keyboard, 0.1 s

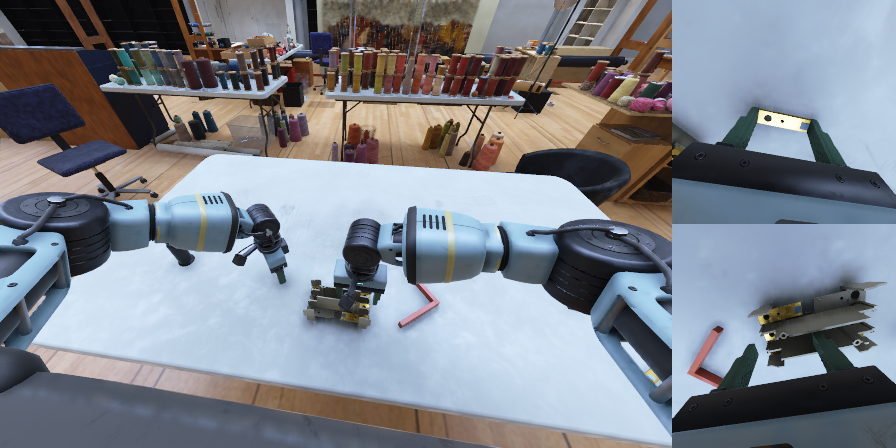R 54 524 270, 1 100 1, -99 1 17, 76. L -180 588 390, 0 100 0, -51 0 86, 67. Base. Head 7 45. Camera 600, 0 70 71, 100 0 0

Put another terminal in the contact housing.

R> d5 r10 s1 L> r2 s1 x10
